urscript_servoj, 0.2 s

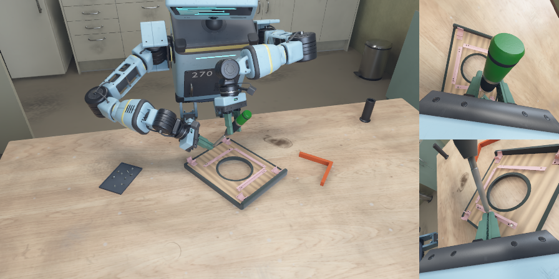R joints 94 48 -70 106 106 -55 157, 497 -91 92, -1 76 -65, 92 -25 -30, 2. L joints 138 9 -98 92 -98 84 -62, 558 -13 200, 41 5 -91, 52 -83 19, 31. Torso joints 349. Base. Camera 1480 -264 876, -79 14 -60, 18 98 -1
servoj([1.6340, 0.8367, -1.2241, 1.8452, 1.8459, -0.9686, 2.7428]) # right
rq_move(251) # right
servoj([2.4012, 0.1572, -1.7080, 1.6029, -1.7190, 1.4617, -1.0843]) # left
rq_move(183) # left
set_torso([0.349])
set_base([0.000, 0.000, 0.0000])

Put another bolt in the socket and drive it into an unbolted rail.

servoj([1.6329, 0.8377, -1.2236, 1.8459, 1.8463, -0.9671, 2.7424]) # right
rq_move(255) # right
servoj([2.4045, 0.1527, -1.7053, 1.6016, -1.7153, 1.4659, -1.0835]) # left
rq_move(255) # left
